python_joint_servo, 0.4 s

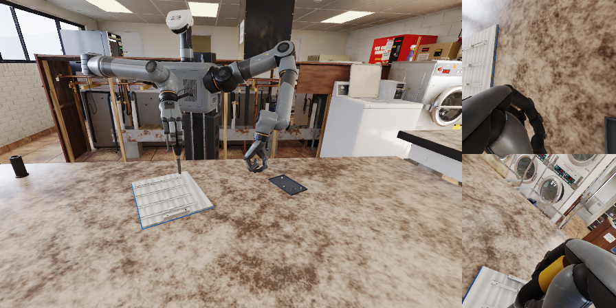R joints 93 32 -76 96 -117 65 -118, 488 154 996, 2 4 -100, 88 48 4, 27, tips 17 27 123, 26 70 124, 6 70 124, -14 42 56. L joints 38 120 -88 118 -59 22 70, 342 449 831, 28 47 -84, -11 88 46, 0, tips 17 -38 107, 24 -51 109, 6 -44 70, -13 -41 62. Torso joints 635. Base. Camera 1150 526 1245, -90 -23 -38, -26 97 2
right.servo_j([1.616, 0.565, -1.327, 1.683, -2.039, 1.131, -2.054])
right.gripper.move(0.027)
right.move_thumb(0.017, 0.027, 0.123)
right.move_index(0.026, 0.070, 0.124)
right.move_middle(0.006, 0.070, 0.124)
right.move_ring(-0.014, 0.042, 0.056)
left.servo_j([0.668, 2.103, -1.538, 2.066, -1.033, 0.389, 1.229])
left.gripper.move(0.000)
left.move_thumb(0.017, -0.038, 0.107)
left.move_index(0.024, -0.051, 0.109)
left.move_middle(0.006, -0.044, 0.070)
left.move_ring(-0.013, -0.041, 0.062)
torso.move(0.635)
base.move(0.000, 0.000, 0.000)

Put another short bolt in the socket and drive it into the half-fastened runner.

right.servo_j([1.655, 0.483, -1.304, 1.624, -2.000, 1.132, -2.107])
right.gripper.move(0.011)
right.move_thumb(0.021, 0.060, 0.110)
right.move_index(0.026, 0.053, 0.120)
right.move_middle(0.005, 0.053, 0.117)
right.move_ring(-0.013, 0.042, 0.056)
left.servo_j([0.727, 2.008, -1.562, 1.955, -0.610, 0.602, 1.272])
left.move_thumb(0.018, -0.039, 0.107)
left.move_index(0.024, -0.049, 0.108)
left.move_ring(-0.013, -0.041, 0.063)
